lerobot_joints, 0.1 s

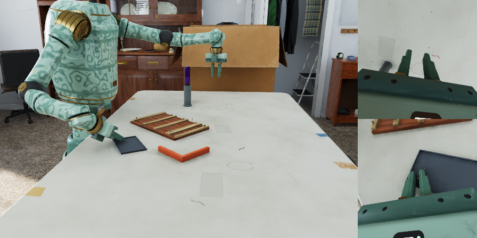R joints -22 29 34 97 123 -102 120, 291 -404 21, 38 69 -61, 87 -49 0, 10. L joints 79 19 -48 37 90 -116 -57, 650 298 152, 0 0 -100, 97 -26 0, 26. Torso joints 316. Base. Camera 682 -1514 458, -13 94 -30, 99 13 -1
{"right_j1.pos": -21.5, "right_j2.pos": 29.5, "right_j3.pos": 34.0, "right_j4.pos": 96.6, "right_j5.pos": 123.1, "right_j6.pos": -101.7, "right_j7.pos": 120.4, "right_grip.pos": 9, "left_j1.pos": 78.6, "left_j2.pos": 19.1, "left_j3.pos": -47.9, "left_j4.pos": 37.3, "left_j5.pos": 89.6, "left_j6.pos": -116.2, "left_j7.pos": -56.7, "left_grip.pos": 24, "t1.pos": 316.5, "forward.pos": 0.0, "left.pos": 0.0, "turn_left.pos": 0.0}

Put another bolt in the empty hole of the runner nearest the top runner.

{"right_j1.pos": -21.4, "right_j2.pos": 29.3, "right_j3.pos": 33.9, "right_j4.pos": 96.2, "right_j5.pos": 122.8, "right_j6.pos": -101.6, "right_j7.pos": 120.0, "right_grip.pos": 9, "left_j1.pos": 78.6, "left_j2.pos": 19.1, "left_j3.pos": -48.0, "left_j4.pos": 37.3, "left_j5.pos": 89.6, "left_j6.pos": -116.2, "left_j7.pos": -56.7, "left_grip.pos": 24, "t1.pos": 316.5, "forward.pos": 0.0, "left.pos": 0.2, "turn_left.pos": 0.0}
